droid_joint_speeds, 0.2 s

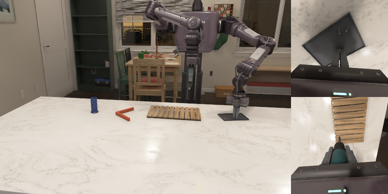R joints 108 11 -115 81 -71 20 70, 527 -36 998, 0 -1 -100, -100 0 0, 33. L joints 61 40 -86 77 -70 -18 99, 491 233 775, -1 0 -100, 40 92 0, 2. Torso joints 776. Base. Camera 1772 -85 1273, -94 -15 -30, -16 99 0

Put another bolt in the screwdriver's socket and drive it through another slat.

[-0.01, 0.00, 0.00, 0.01, 0.01, -0.01, 0.01, 1.00, 0.14, 0.05, -0.11, 0.14, -0.04, 0.05, -0.02, 0.96, 0.006, 0.000, 0.000, 0.00]
